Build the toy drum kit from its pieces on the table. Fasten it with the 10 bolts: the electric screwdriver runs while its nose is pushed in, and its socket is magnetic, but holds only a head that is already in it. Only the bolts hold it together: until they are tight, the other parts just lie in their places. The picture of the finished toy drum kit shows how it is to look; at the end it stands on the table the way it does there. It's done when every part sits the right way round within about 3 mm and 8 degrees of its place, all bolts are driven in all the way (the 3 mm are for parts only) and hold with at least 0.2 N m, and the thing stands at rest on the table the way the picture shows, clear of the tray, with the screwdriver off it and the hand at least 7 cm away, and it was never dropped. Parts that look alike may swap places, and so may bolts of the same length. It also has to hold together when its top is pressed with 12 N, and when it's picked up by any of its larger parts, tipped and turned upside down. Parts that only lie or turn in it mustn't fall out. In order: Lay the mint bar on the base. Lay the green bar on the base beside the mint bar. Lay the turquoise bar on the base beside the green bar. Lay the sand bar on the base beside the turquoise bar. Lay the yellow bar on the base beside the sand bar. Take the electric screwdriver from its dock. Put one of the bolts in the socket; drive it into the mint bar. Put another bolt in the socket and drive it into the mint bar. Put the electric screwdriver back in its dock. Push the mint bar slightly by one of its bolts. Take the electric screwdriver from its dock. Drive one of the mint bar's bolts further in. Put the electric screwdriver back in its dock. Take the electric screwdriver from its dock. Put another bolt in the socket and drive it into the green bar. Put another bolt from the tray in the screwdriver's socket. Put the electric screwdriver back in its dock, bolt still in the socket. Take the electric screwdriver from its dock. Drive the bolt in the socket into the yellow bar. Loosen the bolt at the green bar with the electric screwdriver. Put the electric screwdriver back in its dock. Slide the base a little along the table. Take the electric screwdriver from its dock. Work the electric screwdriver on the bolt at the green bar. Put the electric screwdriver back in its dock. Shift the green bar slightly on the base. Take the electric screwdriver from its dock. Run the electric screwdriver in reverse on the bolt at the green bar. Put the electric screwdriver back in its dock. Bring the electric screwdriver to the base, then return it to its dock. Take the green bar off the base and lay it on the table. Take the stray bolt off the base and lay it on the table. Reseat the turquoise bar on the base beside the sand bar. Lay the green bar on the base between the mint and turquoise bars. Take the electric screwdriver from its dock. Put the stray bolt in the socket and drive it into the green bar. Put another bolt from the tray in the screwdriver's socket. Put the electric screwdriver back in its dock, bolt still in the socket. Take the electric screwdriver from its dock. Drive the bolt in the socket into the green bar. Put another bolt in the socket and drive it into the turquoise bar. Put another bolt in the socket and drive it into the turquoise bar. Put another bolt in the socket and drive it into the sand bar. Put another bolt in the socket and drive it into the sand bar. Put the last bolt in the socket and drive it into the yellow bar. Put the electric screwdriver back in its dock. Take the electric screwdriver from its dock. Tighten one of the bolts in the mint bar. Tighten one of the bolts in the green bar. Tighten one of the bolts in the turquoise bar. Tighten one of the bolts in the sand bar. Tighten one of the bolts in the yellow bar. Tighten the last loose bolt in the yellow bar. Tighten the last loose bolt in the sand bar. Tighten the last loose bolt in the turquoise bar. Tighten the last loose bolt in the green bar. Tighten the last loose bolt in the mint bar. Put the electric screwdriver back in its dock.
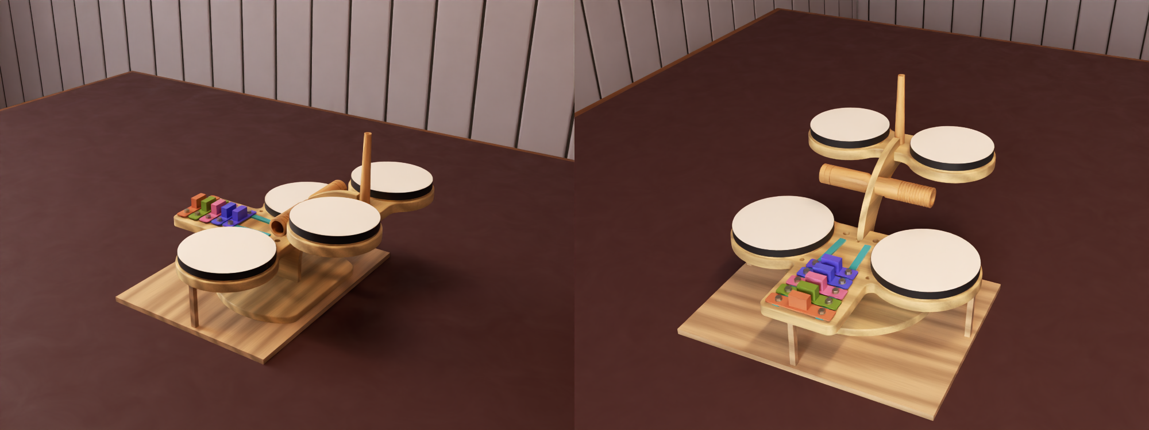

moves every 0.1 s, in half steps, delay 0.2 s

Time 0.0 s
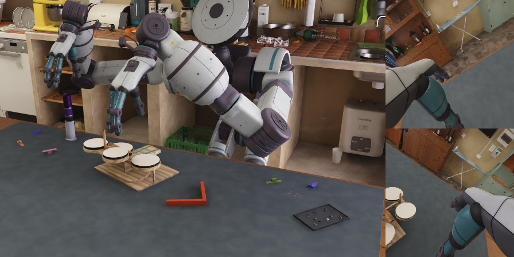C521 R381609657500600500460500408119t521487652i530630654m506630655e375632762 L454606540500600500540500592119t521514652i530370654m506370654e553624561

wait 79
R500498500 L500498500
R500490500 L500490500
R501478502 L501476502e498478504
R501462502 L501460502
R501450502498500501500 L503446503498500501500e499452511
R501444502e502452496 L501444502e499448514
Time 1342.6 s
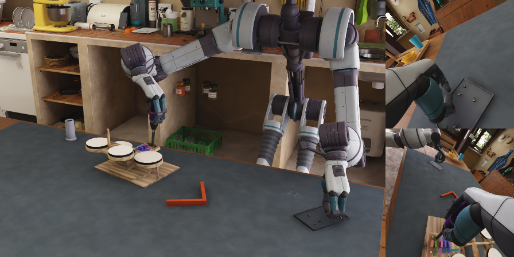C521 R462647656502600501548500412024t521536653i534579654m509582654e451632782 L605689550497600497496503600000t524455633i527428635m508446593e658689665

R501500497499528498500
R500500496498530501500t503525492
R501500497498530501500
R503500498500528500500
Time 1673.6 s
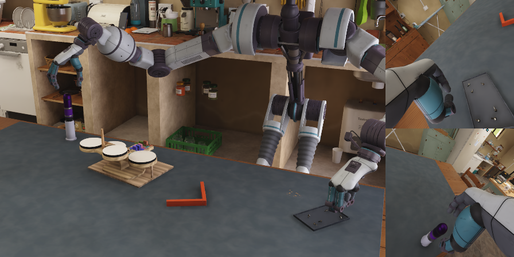C521 R365632717500600500406500466068t522514653i533602654m509602654e457630803 L609678541500600500578500563000t524456634i527428636m509446593e719626626

R492558498t500513499i500494500m500495500
R493560497t501518498i500491499m500491499
R495564496t500496500i500501500m500500501
R498566497m500503501
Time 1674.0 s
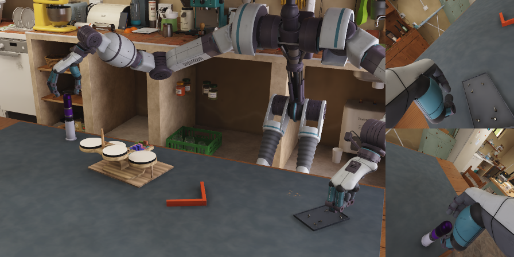C521 R363645717500600501406500466047t522528652i533594654m509596654e459634803 L609678541500600500578500562000t524456634i527428636m509446593e719626626

R499568498t499489501
R500564500i500502500
R498556501
R498546501
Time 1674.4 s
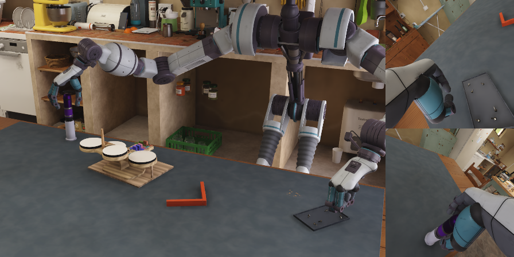C521 R363658716500600501406500466064t521516653i533600654m509600655e462640803 L609678541500600500578500562000t524456634i527428636m509446593e719626626

R500534500
R501524502
R501514502
R501508502
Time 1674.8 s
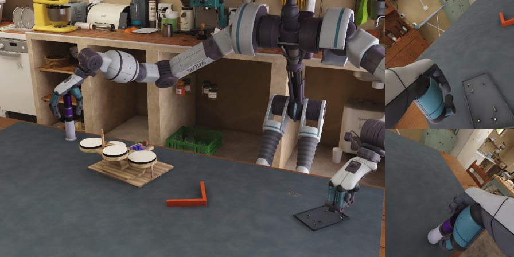C521 R363665716500600501406500466064t521516653i534600654m509600655e464644803 L609678541500600500578500562000t524456634i527428636m509446593e719626626

hold
R500502500
hold
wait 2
R500500500
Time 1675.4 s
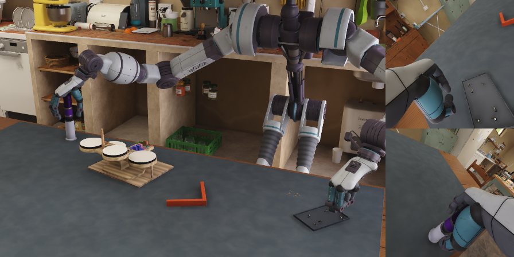C521 R363666717499600501406500466064t521516653i534600654m509600655e465644804 L609678541500600500578500563000t524456634i527428636m509446593e719626626

hold
hold
R500502500
R501504502
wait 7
Rt500502500i500499500m500498500
Rt500506500i500495500m500495500
Rm500495500
Rt499500500i501500500m500499500
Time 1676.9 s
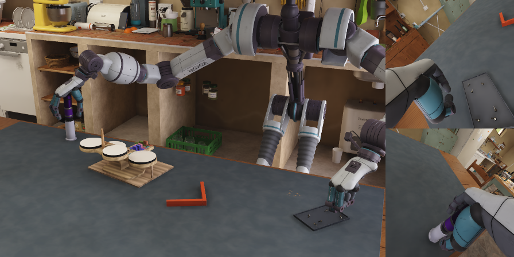C521 R363666717499600501406500466062t521517653i534600654m509599655e465644804 L609678541500600500578500562000t524456634i527428636m509446593e719626626

R499500498t500505499i500498500m500497499
Rt501512498i499494499m500494498
R500502500t501518497i499491499m500491498
Rt500497501i500500501m500501501
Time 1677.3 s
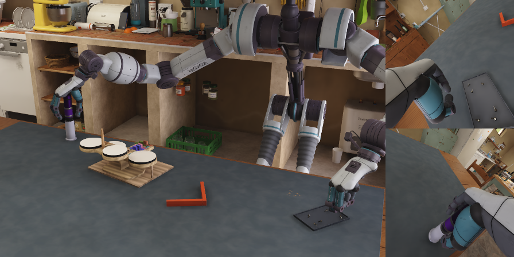C521 R363666717499600501406500466043t522528652i533592654m509591653e465644804 L609678541500600500578500563000t524456634i527428636m509446593e719626626

Rt499490502i501503501
Rt499493501i501500500m500501501
Rt500501500i500498500m500499500
Rt501510499i499495499m500495499
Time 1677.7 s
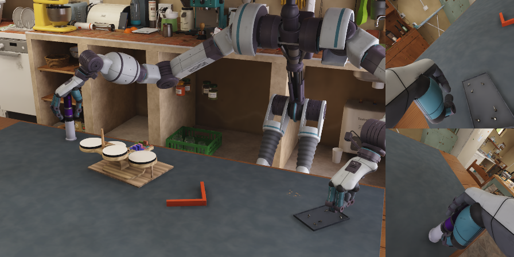C521 R363666717499600501406500466049t521523653i534593655m509593655e465644804 L609678541500600500578500562000t524456634i527428636m509446593e719626626

Rt501517497i499493499m500493498
Rt501518497i499492499m500492498
Rt501519495i499490498m500491497
Rt502519495m500493498
